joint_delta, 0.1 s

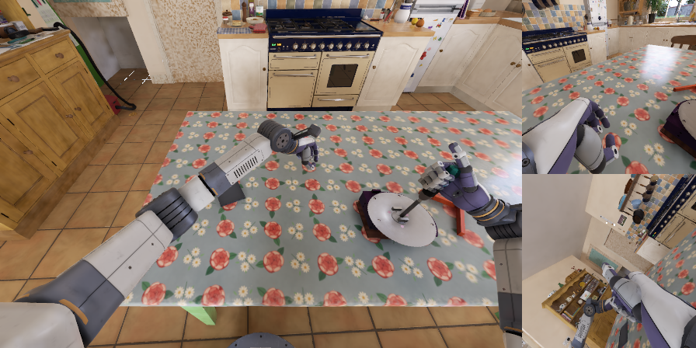R joints -4 37 30 92 137 -73 12, 448 -384 1034, -2 98 22, 99 -2 16, 0, tips 66 94 80, 22 39 68, 5 37 66, -11 35 63, -27 35 64. L joints 58 -1 -55 66 52 -56 37, 619 -184 895, -21 -49 -85, -91 41 -1, 4, tips 17 -33 106, 18 -61 108, 6 -43 74, -10 -40 66, -21 -39 59. Torso joints 659. Base. Camera 130 0 1370, 68 0 -73, 0 -100 0

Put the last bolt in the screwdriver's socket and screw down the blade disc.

R490507495527476514501500t498501500i500501496m500502495r500502495l500501498 L500501500501500500501501t500499500i499500500m500500500r500500500l501500499 B500500500
